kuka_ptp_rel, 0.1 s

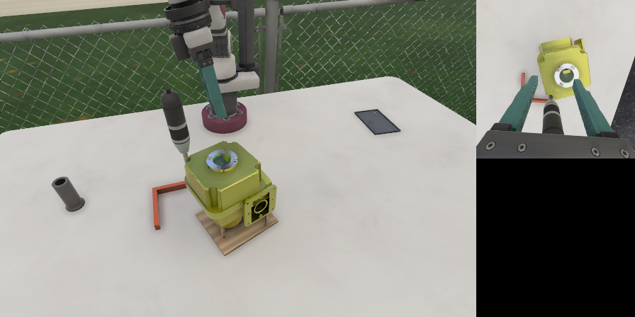R joints 16 21 77 -20 97 38, 416 -74 310, 6 17 -98, 99 7 8, 56. Camera 866 -125 561, -74 15 -65, 22 97 -4

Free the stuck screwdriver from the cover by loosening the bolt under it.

PTP_REL {A1 -1.04, A2 2.39, A3 -1.61, A4 0.96, A5 -1.00, A6 7.62}
